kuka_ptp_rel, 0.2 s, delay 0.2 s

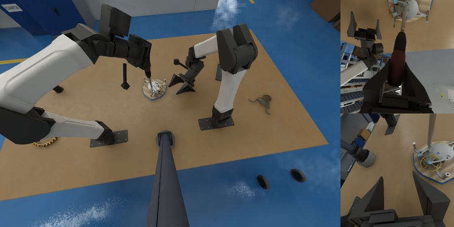R joints 14 21 115 71 39 73, 261 -85 91, -47 69 -56, 88 41 -23, 75. L joints 46 -12 102 42 90 0, 315 39 231, 53 -53 -66, 71 70 0, 34. Camera -103 -9 621, 38 -6 -92, -15 -99 0

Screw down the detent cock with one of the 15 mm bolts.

L: PTP_REL {A1 -0.29, A2 -0.28, A3 0.49, A4 -0.17, A5 -0.44, A6 -0.09}
L: GRIP(24.5)
